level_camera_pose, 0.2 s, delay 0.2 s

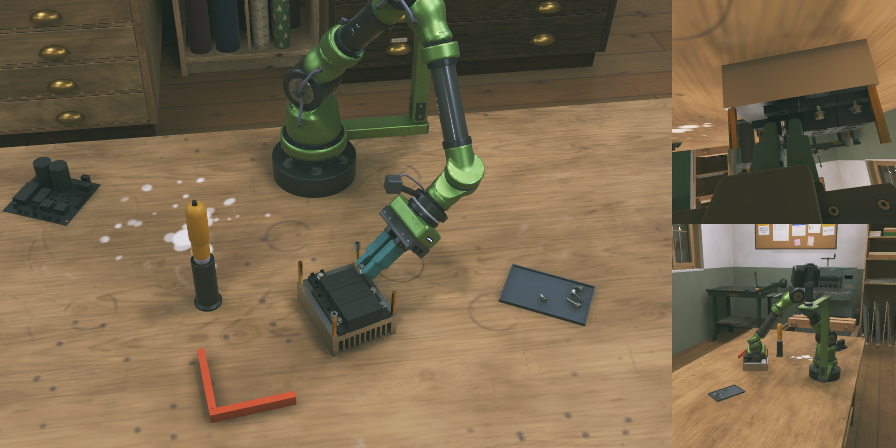R 56 989 1018, -69 64 -33, 44 1 -90, 11. Camera 1070, 0 66 75, 100 0 0
R514747505431564467544501410011

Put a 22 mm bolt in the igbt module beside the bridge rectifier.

R514748504431564467544501410000
